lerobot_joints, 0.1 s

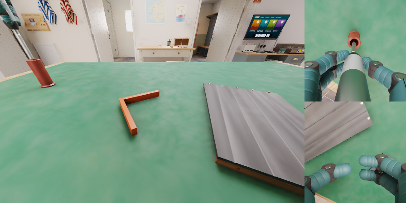R joints 98 111 -70 120 106 -84 84, 397 -399 163, 0 0 -100, 65 -76 0, 11, tips 0 -14 129, 12 13 131, -12 13 131. L joints 104 77 -58 66 -88 105 -126, 583 430 220, -1 0 -100, -77 -64 1, 19, tips 0 18 145, 12 -17 146, -12 -18 146. Torso joints 390. Base. Camera 186 -1 175, 84 -1 -54, -1 -100 0
{"right_j1.pos": 98.0, "right_j2.pos": 110.7, "right_j3.pos": -69.6, "right_j4.pos": 120.5, "right_j5.pos": 105.7, "right_j6.pos": -84.0, "right_j7.pos": 83.8, "right_grip.pos": 8, "right_thumb_x.pos": 0.0, "right_thumb_y.pos": -14.4, "right_thumb_z.pos": 129.3, "right_index_x.pos": 11.5, "right_index_y.pos": 13.2, "right_index_z.pos": 131.0, "right_middle_x.pos": -11.5, "right_middle_y.pos": 13.1, "right_middle_z.pos": 130.9, "left_j1.pos": 104.0, "left_j2.pos": 77.4, "left_j3.pos": -58.4, "left_j4.pos": 66.5, "left_j5.pos": -88.1, "left_j6.pos": 105.2, "left_j7.pos": -125.7, "left_grip.pos": 15, "left_thumb_x.pos": 0.0, "left_thumb_y.pos": 17.9, "left_thumb_z.pos": 145.2, "left_index_x.pos": 11.5, "left_index_y.pos": -17.1, "left_index_z.pos": 146.1, "left_middle_x.pos": -11.5, "left_middle_y.pos": -18.5, "left_middle_z.pos": 146.4, "t1.pos": 390.2, "forward.pos": 0.0, "left.pos": 0.0, "turn_left.pos": 0.0}

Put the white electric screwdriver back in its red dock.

{"right_j1.pos": 97.6, "right_j2.pos": 110.5, "right_j3.pos": -70.0, "right_j4.pos": 120.5, "right_j5.pos": 105.4, "right_j6.pos": -83.5, "right_j7.pos": 83.8, "right_grip.pos": 8, "right_thumb_x.pos": 0.0, "right_thumb_y.pos": -14.4, "right_thumb_z.pos": 129.3, "right_index_x.pos": 11.5, "right_index_y.pos": 13.3, "right_index_z.pos": 130.9, "right_middle_x.pos": -11.5, "right_middle_y.pos": 13.5, "right_middle_z.pos": 130.9, "left_j1.pos": 100.9, "left_j2.pos": 77.6, "left_j3.pos": -59.7, "left_j4.pos": 68.3, "left_j5.pos": -87.7, "left_j6.pos": 101.3, "left_j7.pos": -125.0, "left_grip.pos": 3, "left_thumb_x.pos": 0.0, "left_thumb_y.pos": -9.7, "left_thumb_z.pos": 131.3, "left_index_x.pos": 11.5, "left_index_y.pos": 4.6, "left_index_z.pos": 136.4, "left_middle_x.pos": -11.5, "left_middle_y.pos": 6.6, "left_middle_z.pos": 134.3, "t1.pos": 392.9, "forward.pos": 0.1, "left.pos": -0.1, "turn_left.pos": 0.0}
